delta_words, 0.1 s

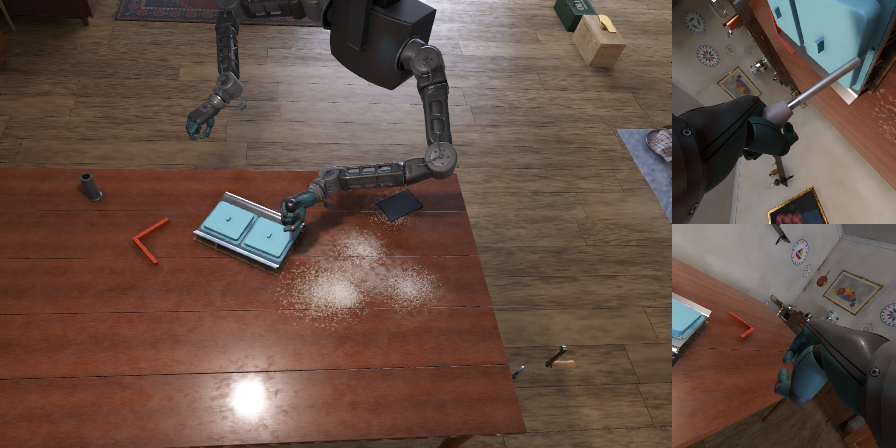R -388 1270 1282, -28 91 -32, -60 -42 -68, 3, tips 17 34 106, 18 60 108, 6 43 74, -10 40 66. L -42 1232 882, -9 5 -99, 99 -5 -9, 0, tips 36 -63 103, 20 -35 71, 6 -34 70, -9 -31 65. Base. Camera 1419, 6 80 59, 100 -8 0

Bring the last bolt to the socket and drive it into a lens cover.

R right 0 close 1t500501500i500499500m500500500r500500500 L right 1 down 4 tipaway 1t498497499i502491486m499489490r499490487 B500500500
